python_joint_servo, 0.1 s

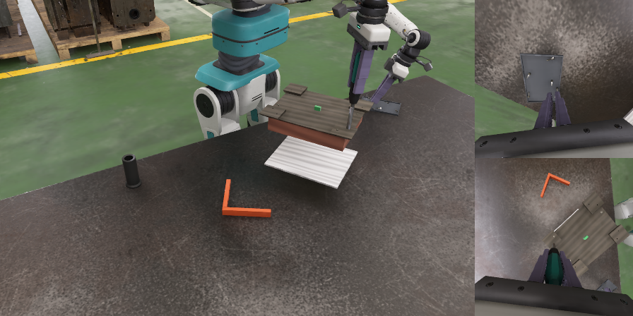R joints 101 23 -90 52 -85 101 157, 598 -221 322, -2 -2 -100, -80 61 1, 27. L joints 57 39 -70 69 -94 91 57, 452 255 44, -32 -19 -93, 51 -86 0, 8. Torso joints 409. Base. Camera 1045 -1125 802, -56 58 -59, 72 69 0
right.servo_j([1.764, 0.406, -1.574, 0.916, -1.479, 1.764, 2.738])
right.gripper.move(0.027)
left.servo_j([1.003, 0.688, -1.221, 1.213, -1.642, 1.596, 0.997])
left.gripper.move(0.008)
torso.move(0.409)
base.move(0.000, 0.000, 0.000)

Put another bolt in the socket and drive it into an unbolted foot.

right.servo_j([1.763, 0.408, -1.577, 0.921, -1.480, 1.761, 2.862])
right.gripper.move(0.000)
left.servo_j([1.004, 0.687, -1.221, 1.211, -1.642, 1.596, 0.997])
left.gripper.move(0.009)
